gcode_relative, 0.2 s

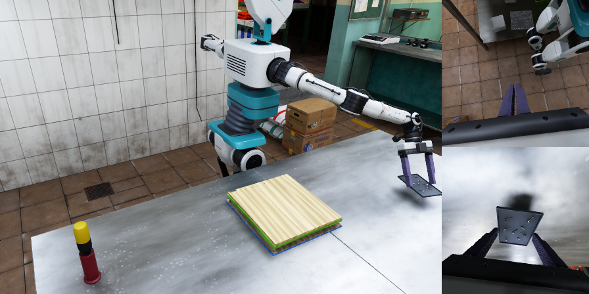R 372 -756 814, -16 -55 -82, 95 -30 1, 96. L 329 330 890, 0 -35 -94, -100 0 0, 6. Base. Camera -881 -1320 1555, 43 77 -47, 88 -48 2

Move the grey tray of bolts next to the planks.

T1 G91 G1 X1.7 Y29.0 Z9.3 A0.1 B-0.1 C3.0 S85.7
T2 G91 G1 X0.0 Y0.0 Z0.0 A0.0 B0.0 C0.0 S8.0
